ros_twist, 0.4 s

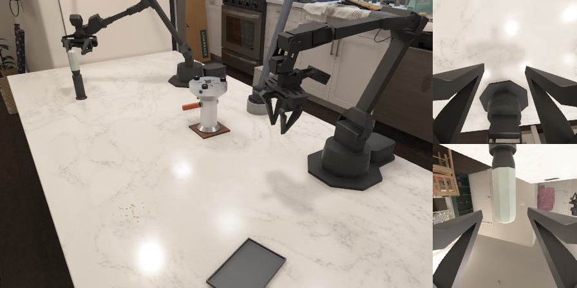R 555 -573 192, 46 86 -23, -88 47 0, 56. L 291 423 190, 1 0 -100, -25 -97 0, 51. Camera 831 974 565, -47 -73 -49, -84 54 0

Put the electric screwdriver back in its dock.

right_twist: {linear: {x: 0.000, y: 0.000, z: 0.000}, angular: {x: 0.00, y: 0.00, z: 0.00}}
right_gripper: {position: 0.056}
left_twist: {linear: {x: -0.007, y: 0.005, z: -0.001}, angular: {x: 0.00, y: 0.00, z: 0.00}}
left_gripper: {position: 0.051}
